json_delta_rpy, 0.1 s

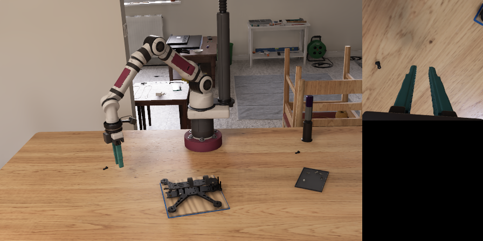R 309 -310 75, -1 3 -100, 83 56 1, 24. Camera 1703 94 830, -92 -10 -38, -9 99 -6

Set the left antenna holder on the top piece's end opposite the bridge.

{"arm": {"position": {"x": -16.0, "y": -14.8, "z": -2.3}, "rotation": {"roll": -0.1, "pitch": -0.2, "yaw": 1.9}, "grip": 0.25}}
